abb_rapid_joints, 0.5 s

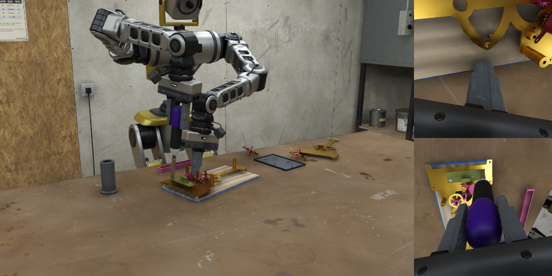R joints 110 29 -122 64 -62 87 91, 533 -240 198, -15 -4 -99, -88 -45 15, 35. L joints 71 -10 -93 58 -106 68 69, 456 -149 19, 7 -21 -98, -1 -98 21, 0. Torso joints 374. Base. Camera 1568 -702 450, -85 46 -25, 47 88 -1
T_ROB_R: MoveAbsJ [109.7,28.7,-121.9,64.1,-62.5,87.5,90.6], vmax, fine, tool0;
T_ROB_R: g_MoveTo 34.6;
T_ROB_L: MoveAbsJ [71.1,-9.8,-92.6,57.6,-105.7,68.2,68.8], vmax, fine, tool0;
T_ROB_L: g_MoveTo 0.0;
Set_torso [374.0];
Set_base [0.0,0.0,0.0];

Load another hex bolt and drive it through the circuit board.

T_ROB_R: MoveAbsJ [109.0,27.5,-121.8,61.5,-62.1,88.5,89.5], vmax, fine, tool0;
T_ROB_R: g_MoveTo 24.6;
T_ROB_L: MoveAbsJ [69.4,-10.5,-93.4,54.9,-105.7,67.2,67.3], vmax, fine, tool0;
Set_torso [372.9];
Set_base [0.1,0.0,0.0];
